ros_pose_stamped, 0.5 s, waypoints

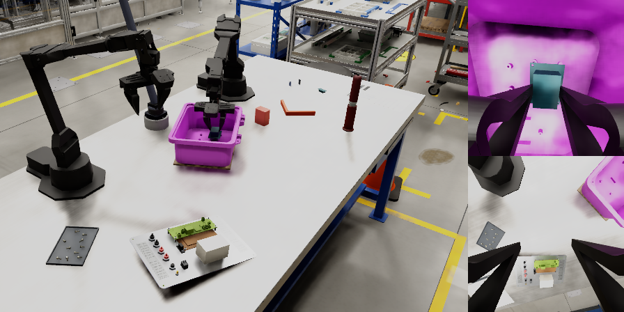R 326 -363 302, -1 0 -100, 30 95 -1, 66. L 271 36 54, 1 0 -100, 88 48 1, 30. Camera 1162 -1195 852, -47 72 -52, 83 56 3
right_pose: {position: {x: 0.3256, y: -0.3627, z: 0.3023}, orientation: {x: -0.154, y: -0.988, z: 0.003, w: 0.004}}
right_gripper: {position: 0.0660}
left_pose: {position: {x: 0.2714, y: 0.0356, z: 0.0538}, orientation: {x: 0.511, y: 0.859, z: 0.004, w: 0.004}}
left_gripper: {position: 0.0298}

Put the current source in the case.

right_pose: {position: {x: 0.3255, y: -0.3628, z: 0.3024}, orientation: {x: -0.153, y: -0.988, z: 0.003, w: 0.004}}
left_pose: {position: {x: 0.2709, y: 0.0361, z: 0.0497}, orientation: {x: 0.512, y: 0.859, z: 0.004, w: 0.005}}
left_gripper: {position: 0.0198}
